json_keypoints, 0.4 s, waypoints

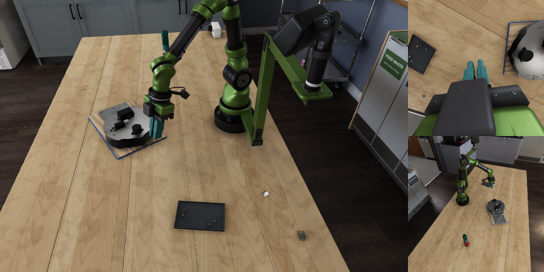R 315 224 154, 20 13 -97, 59 -81 1, 10. Camera 250 957 765, -9 -75 -65, -99 13 0
{"arm": {"points": [290.6, 208.3, 270.0, 305.9, 236.4, 153.4, 323.7, 212.1, 153.8]}}

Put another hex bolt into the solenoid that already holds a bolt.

{"arm": {"points": [214.8, 304.4, 232.0, 237.8, 347.1, 121.2, 258.5, 325.3, 121.2]}}
